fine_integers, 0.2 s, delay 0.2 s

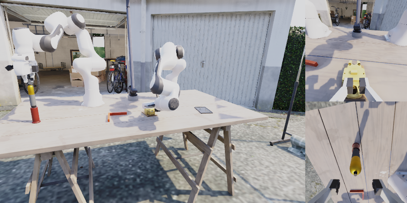R 351 -711 271, 1 0 -100, -99 16 -1, 60. L 463 32 94, -96 -8 -27, -9 99 4, 11. Camera 1570 -379 448, -90 33 -28, 34 94 2
35080,-71061,27109,-20316,23950,-111,6000,46341,3211,9394,1166,-18359,241,1082

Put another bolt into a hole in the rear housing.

35085,-71058,27119,-20321,23953,-109,6000,45104,12896,10662,621,-21490,-172,1189
